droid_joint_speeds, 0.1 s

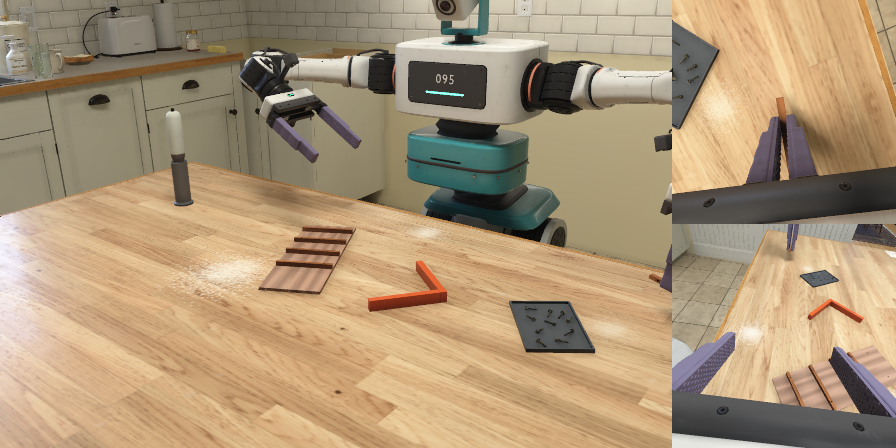R joints 97 62 -91 107 -38 55 -58, 439 -85 937, 0 85 -52, 100 0 0, 126. L joints 116 74 -118 62 -74 93 -118, 434 586 819, 1 -15 -99, -97 24 -4, 9. Torso joints 205. Base. Camera 1455 799 1275, -71 -62 -35, -65 76 -3

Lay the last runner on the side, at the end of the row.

[-0.02, 0.01, -0.01, 0.02, -0.01, -0.03, -0.01, 0.02, 0.11, 0.16, -0.01, 0.67, 0.30, -0.05, -0.02, 0.95, 0.015, 0.000, 0.000, 0.00]
